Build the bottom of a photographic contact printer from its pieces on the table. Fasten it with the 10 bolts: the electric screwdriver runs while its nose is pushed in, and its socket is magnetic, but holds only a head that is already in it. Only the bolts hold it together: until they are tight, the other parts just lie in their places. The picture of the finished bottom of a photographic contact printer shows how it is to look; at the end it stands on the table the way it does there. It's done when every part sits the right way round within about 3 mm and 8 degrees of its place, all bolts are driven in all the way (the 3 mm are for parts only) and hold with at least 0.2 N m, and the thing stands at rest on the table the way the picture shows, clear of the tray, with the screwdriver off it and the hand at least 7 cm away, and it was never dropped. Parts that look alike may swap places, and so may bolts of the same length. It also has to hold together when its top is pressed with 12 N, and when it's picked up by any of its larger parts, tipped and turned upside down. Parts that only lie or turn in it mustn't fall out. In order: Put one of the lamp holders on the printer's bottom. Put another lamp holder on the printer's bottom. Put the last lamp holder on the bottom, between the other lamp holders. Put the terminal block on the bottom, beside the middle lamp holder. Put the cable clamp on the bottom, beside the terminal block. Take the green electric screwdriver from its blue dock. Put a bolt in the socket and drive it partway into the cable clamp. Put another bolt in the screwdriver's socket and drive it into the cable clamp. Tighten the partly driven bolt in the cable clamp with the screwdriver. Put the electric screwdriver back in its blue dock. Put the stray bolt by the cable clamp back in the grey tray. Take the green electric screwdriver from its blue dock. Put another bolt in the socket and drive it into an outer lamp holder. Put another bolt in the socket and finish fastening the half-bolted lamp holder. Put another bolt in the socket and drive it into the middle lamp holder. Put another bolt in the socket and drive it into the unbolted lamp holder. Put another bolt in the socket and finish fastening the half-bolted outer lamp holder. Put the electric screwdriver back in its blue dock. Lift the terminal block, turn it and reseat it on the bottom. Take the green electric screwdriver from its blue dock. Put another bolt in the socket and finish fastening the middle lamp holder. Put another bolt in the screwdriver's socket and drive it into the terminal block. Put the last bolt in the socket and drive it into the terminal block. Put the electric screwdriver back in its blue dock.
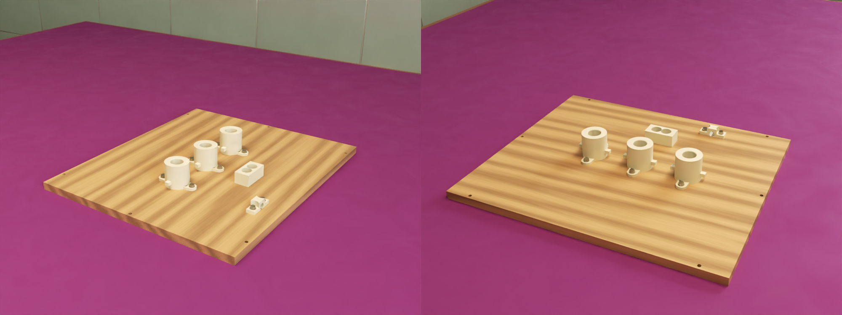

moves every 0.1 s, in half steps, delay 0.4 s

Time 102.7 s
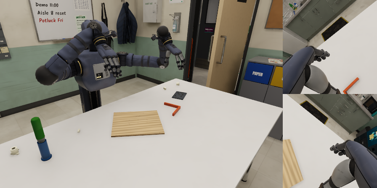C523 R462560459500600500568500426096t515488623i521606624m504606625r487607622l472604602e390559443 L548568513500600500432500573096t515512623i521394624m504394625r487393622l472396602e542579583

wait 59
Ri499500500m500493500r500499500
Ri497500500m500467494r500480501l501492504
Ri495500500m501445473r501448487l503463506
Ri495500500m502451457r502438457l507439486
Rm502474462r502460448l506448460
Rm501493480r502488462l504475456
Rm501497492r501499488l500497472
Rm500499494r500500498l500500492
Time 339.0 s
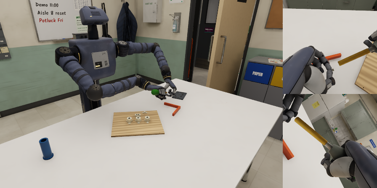C523 R535623502536579450586451485000t536562604i520534573m506533573r492528569l479528568e433597477 L546632536459580456418489555000t518460606i519447608m507456567r490458560l479459554e531561644

R498496501
hold
Rr498516486
hold
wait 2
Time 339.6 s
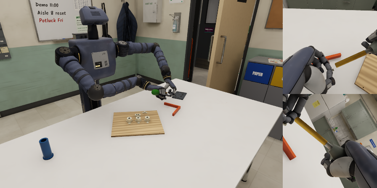C523 R535624502535579450586452485000t536562604i519534573m505533573r491528569l479528568e434597478 L546632536459580456418488556000t518460606i519447608m507456567r490458560l479459554e531561644

hold
hold
hold
hold
Rr499516485
hold
hold
Rr498516486
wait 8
Rm500512483
hold
hold
Rr497516486
hold
hold
hold
hold
R502504499501498502500
R504510495503494505500
R509520491506488508500r498516485
R514524488508486512500
R512522492507488510500
R508512498505492506500
R505506504r498516486
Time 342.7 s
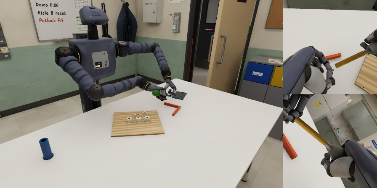C523 R536626502535580452588454487000t536562604i519534573m506533573r491528569l479528568e433597478 L546632536459580456418488556000t518460606i519447608m507456567r490458560l479459554e531561644

R503502505
R501500506500498500500m499511482
hold
hold
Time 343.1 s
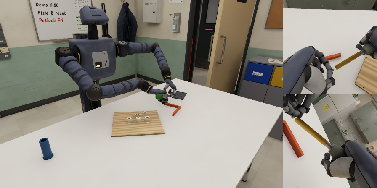C523 R538631501534584458591459492000t536562604i519534573m506533573r491528569l479528568e433596476 L546632536459580456418488556000t518460606i519447608m507456567r490458560l479459554e531561644

hold
hold
hold
hold
Rr499516485
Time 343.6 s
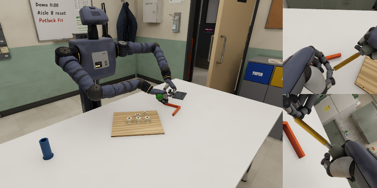C523 R539631501534584458591459493000t536562604i519534573m505533573r492528569l479528568e433596477 L546632536459580456418488556000t518460606i519447608m507456567r490458560l479459554e531561644

hold
hold
Rr498516486
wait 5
R501498502
R502500504
R501500506
R501500506m500512482
hold
Rr497516486
L498498501t501498499
L499500503
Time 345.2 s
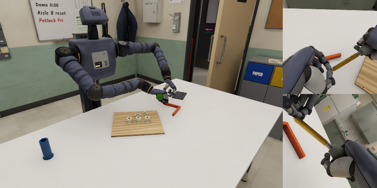C523 R539631502534584458591459493000t536562604i519534573m505533573r492528569l479528568e433597478 L546632536459580456418488556000t517460606i519447608m507456567r490458560l479459554e531561644

L502502508
L505504513
L508506516
Rr498516485 L508506516
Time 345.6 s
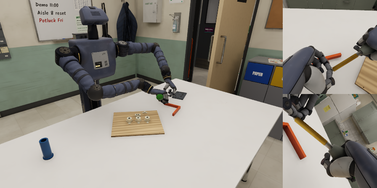C523 R539632502535584459591459493000t536562604i519534573m506533573r491528569l479528568e433597478 L546632536459580456418488555000t517459606i519446608m507456567r490458560l479459554e531561645

L507504514
L503502510
L500500504
Rr498516486
